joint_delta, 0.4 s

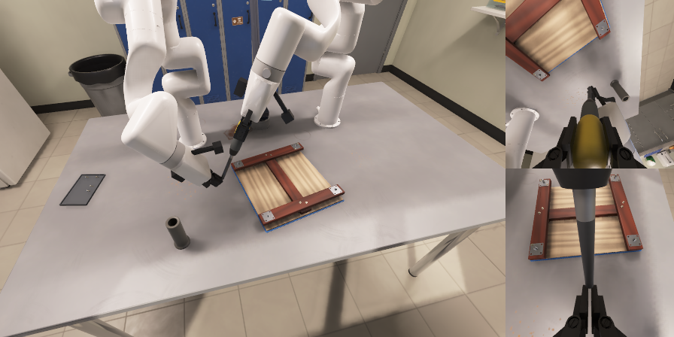R joints 2 -1 -7 139 42 58 -129, 442 -254 131, -5 57 -82, 100 9 0, 4. L joints 45 9 4 103 18 48 106, 428 -151 292, 6 -42 -91, 91 -34 22, 34. Camera 940 -231 658, -69 14 -71, 22 98 -2

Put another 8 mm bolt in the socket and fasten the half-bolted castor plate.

R497502497498498502496513 L500497500500500502500466
